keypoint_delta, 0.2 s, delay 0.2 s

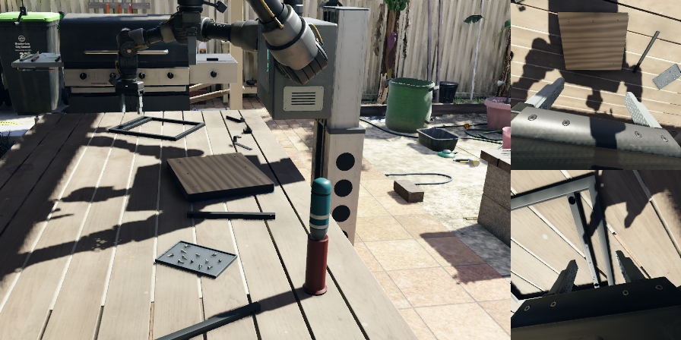R -512 477 2023, 0 100 0, -94 0 34, 70. L -170 173 1375, 0 100 0, 13 0 -99, 110. Base. Camera 543, 1 34 94, 100 -2 0

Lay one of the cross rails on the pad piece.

R498502501500500499500500501 L501500500 B500500500
